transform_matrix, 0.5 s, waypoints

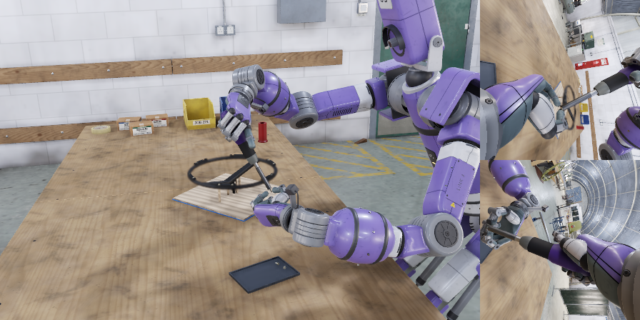R 675 130 317, 65 25 -72, -16 97 20, 0, tips 65 95 79, 21 38 84, 5 29 67, -11 25 53. L 554 138 190, -28 -94 18, -82 34 47, 3, tips 18 -34 106, 18 -61 108, 6 -43 74, -10 -40 66. Base. Camera 775 1213 646, -13 -94 -32, -99 15 -4
right matrix: -0.748 -0.158 0.645 0.675 0.015 0.967 0.254 0.130 -0.664 0.199 -0.721 0.317; gripper: 0.000; thumb: 0.065 0.095 0.079; index: 0.021 0.038 0.084; middle: 0.005 0.029 0.067; ring: -0.011 0.025 0.053
left matrix: 0.498 -0.819 -0.284 0.554 0.014 0.336 -0.942 0.138 0.867 0.466 0.179 0.190; gripper: 0.003; thumb: 0.018 -0.034 0.106; index: 0.018 -0.061 0.108; middle: 0.006 -0.043 0.074; ring: -0.010 -0.040 0.066
base: 0.000 0.000 0.000

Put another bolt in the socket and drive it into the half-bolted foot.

right matrix: -0.751 -0.157 0.641 0.679 0.014 0.967 0.253 0.125 -0.660 0.199 -0.724 0.328; thumb: 0.064 0.096 0.080; index: 0.021 0.038 0.078; middle: 0.005 0.032 0.060; ring: -0.011 0.029 0.051
left matrix: 0.498 -0.819 -0.285 0.556 0.014 0.336 -0.942 0.149 0.867 0.465 0.179 0.186; index: 0.018 -0.060 0.108
